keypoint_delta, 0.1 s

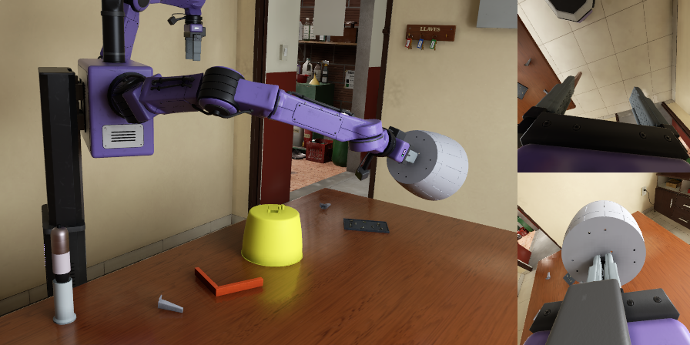R 393 284 1293, 70 35 63, 62 16 -77, 7. L -252 97 2070, 0 100 0, -39 0 92, 94. Base. Camera 619, 1 26 97, 100 -4 0

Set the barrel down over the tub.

R491505509526485481514490485 L500500500 B500500500
